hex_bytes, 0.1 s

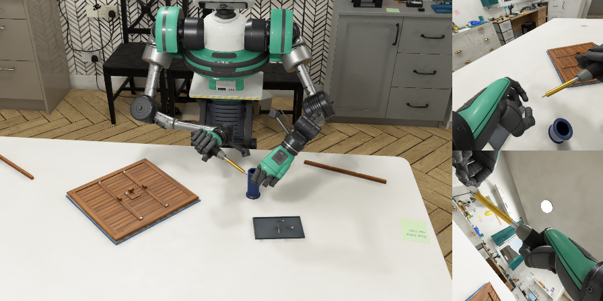R -95 870 1332, -61 31 -73, 12 -87 -47, 0, tips 35 65 102, 20 38 69, 5 35 70, -9 30 66, -21 29 64. L 95 907 1272, -35 89 29, 59 -3 81, 4, tips 17 -33 107, 18 -61 108, 6 -43 74, -10 -40 66, -21 -39 59. Base. Camera 1027, 0 53 85, 100 0 0

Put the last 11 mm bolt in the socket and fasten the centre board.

7C98777FB8917F6750FFF8008008008008008008008008008008008008008008007EB8377448A477A7F6F45800800800800800800800800800800800800800800800800800800
